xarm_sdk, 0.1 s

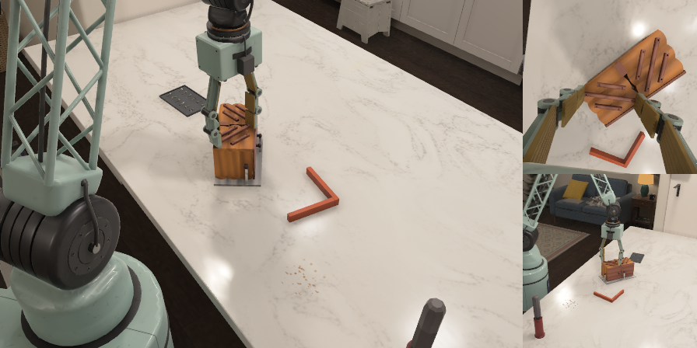R 543 -105 130, 1 0 -100, 85 -52 1, 98. Base. Camera -384 -426 822, 73 20 -65, 26 -97 0
arm.set_servo_cartesian([542.5, -105.4, 129.8, 179.6, -0.1, 58.4])
arm.set_gripper_position(475)
base.move(0.0, 0.0, 0.0)

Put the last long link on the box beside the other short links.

arm.set_servo_cartesian([542.5, -105.5, 127.8, 179.6, -0.2, 58.4])
arm.set_gripper_position(452)
base.move(-0.1, -0.1, 0.0)
